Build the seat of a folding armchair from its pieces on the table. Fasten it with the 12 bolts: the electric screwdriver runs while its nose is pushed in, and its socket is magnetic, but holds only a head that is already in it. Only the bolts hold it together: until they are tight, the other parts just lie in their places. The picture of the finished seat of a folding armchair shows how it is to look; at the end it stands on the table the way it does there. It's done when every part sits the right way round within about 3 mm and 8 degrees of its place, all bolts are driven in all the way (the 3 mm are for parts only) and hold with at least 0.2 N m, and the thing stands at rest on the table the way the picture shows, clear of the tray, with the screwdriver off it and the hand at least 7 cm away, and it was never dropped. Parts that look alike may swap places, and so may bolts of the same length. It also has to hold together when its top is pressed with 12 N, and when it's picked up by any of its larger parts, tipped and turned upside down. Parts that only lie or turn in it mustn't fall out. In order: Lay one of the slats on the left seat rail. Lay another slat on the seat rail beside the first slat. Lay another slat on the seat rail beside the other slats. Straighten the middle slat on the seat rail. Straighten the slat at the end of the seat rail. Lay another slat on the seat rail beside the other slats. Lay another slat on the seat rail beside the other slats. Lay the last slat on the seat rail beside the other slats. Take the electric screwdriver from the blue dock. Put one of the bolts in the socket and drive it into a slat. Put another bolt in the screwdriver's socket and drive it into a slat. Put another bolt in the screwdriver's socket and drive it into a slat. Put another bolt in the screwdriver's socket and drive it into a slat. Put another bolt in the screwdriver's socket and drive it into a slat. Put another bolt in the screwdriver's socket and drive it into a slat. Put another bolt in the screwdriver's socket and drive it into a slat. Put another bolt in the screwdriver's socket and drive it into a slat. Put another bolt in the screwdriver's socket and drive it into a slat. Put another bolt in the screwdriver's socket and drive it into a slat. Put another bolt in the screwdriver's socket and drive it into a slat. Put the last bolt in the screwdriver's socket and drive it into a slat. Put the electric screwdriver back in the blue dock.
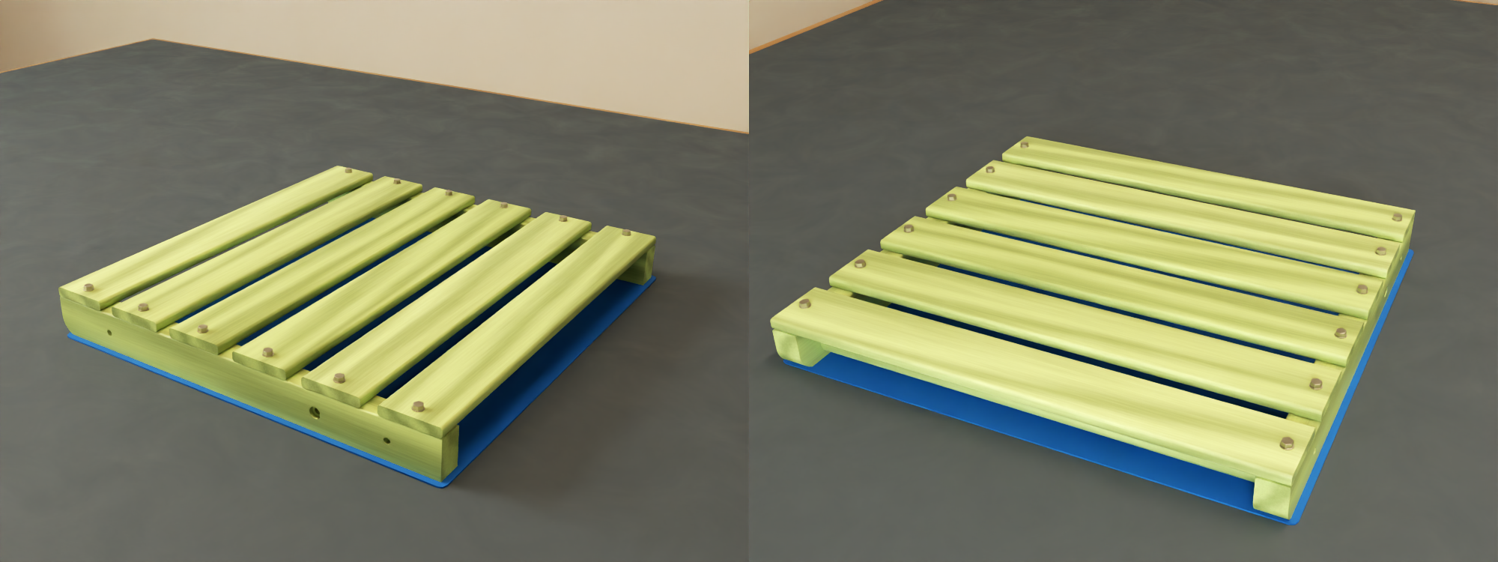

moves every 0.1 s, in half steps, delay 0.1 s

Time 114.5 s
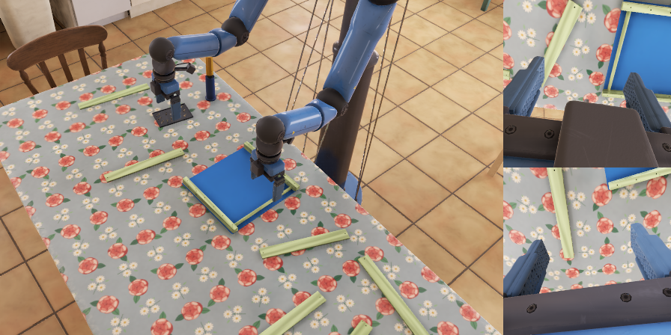C547 R436773567499600500559500419094e489734624 L516781490500600500441500581094e566746548

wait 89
B505494500
B512484500
B518476500
B519473500
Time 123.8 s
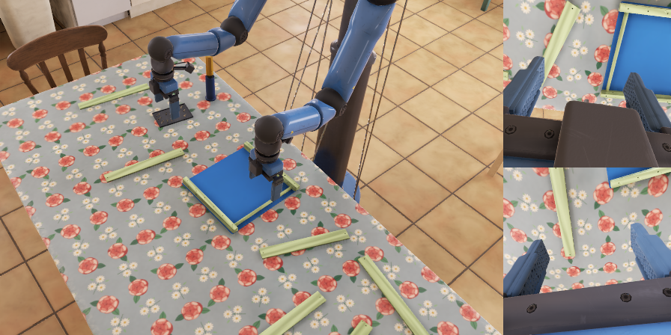C547 R432773568498600500559501419094e482734626 L512780491499600500441500580094e559746550

B518476500
B512484500
hold
hold
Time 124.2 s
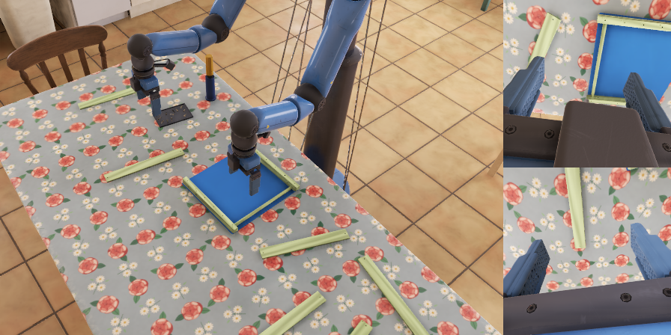C547 R417775573500600500559500419094e473734629 L498781496501600499441501581094e550746553

L519498494
hold
hold
hold
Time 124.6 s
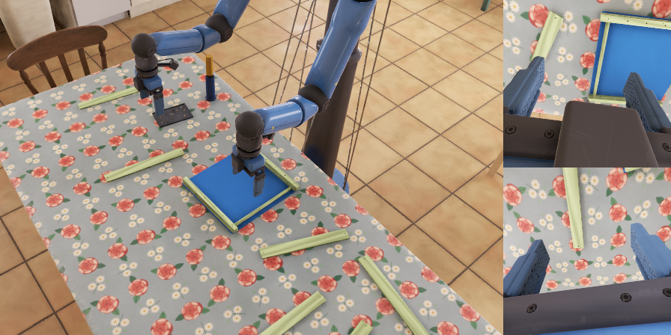C547 R423773571499600500559501419094e474734628 L503781494499600500441500580094e551746553

hold
hold
hold
hold
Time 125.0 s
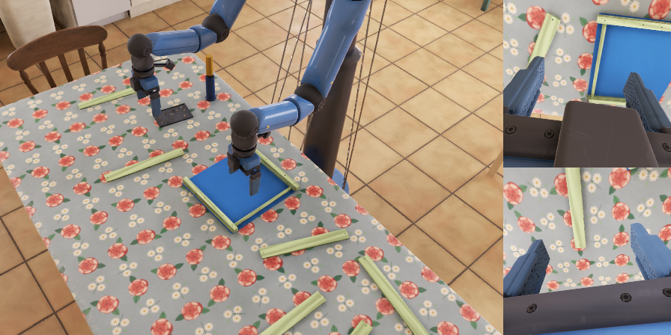C547 R419774572500600500559500419094e473734629 L500781495500600500441500581094e550746553

hold
hold
R495510504 L496508502
R496524502e500522500 L496522502e500522500
